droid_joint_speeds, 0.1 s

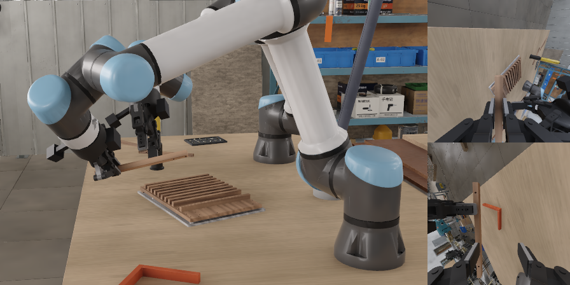R joints 36 34 82 146 56 -114, 525 255 216, -1 70 -72, -35 -68 -65, 63. L joints -19 24 86 69 58 -39, 604 325 204, -35 -69 -64, 1 -68 73, 11. Camera 569 1569 539, -14 -96 -23, -99 15 0

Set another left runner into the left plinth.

[0.04, 0.11, -0.24, -0.10, 0.02, 0.05, 0.60, 0.00, 0.00, 0.00, 0.00, 0.00, 0.00, 1.00]
